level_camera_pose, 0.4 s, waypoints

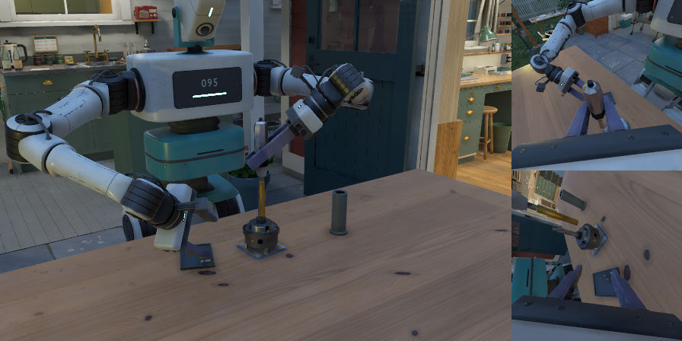R -115 464 991, 34 61 71, -16 78 -60, 70. L -9 297 1018, -77 64 -3, -4 0 100, 30. Base. Camera 540, 0 30 95, 100 1 0
R471616498534561571484578440070 L498574504423564497496500600030 B500500500

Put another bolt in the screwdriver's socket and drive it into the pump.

R470618498529576559439562450061 L498574504424564497496500600000
